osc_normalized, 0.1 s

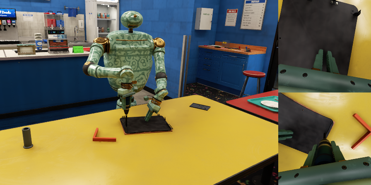R 556 -194 154, 2 1 -100, 50 -87 0, 36. L 508 -32 30, -7 -42 -90, -99 16 0, 11. Base. Camera 1794 -624 661, -88 36 -30, 37 93 3

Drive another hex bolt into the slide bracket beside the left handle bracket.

[0.000, 0.000, 0.000, 0.000, 0.000, 0.000, 1.00, 0.000, 0.000, 0.000, 0.000, 0.000, 0.000, 0.79, 0.000, 0.000, 0.000]
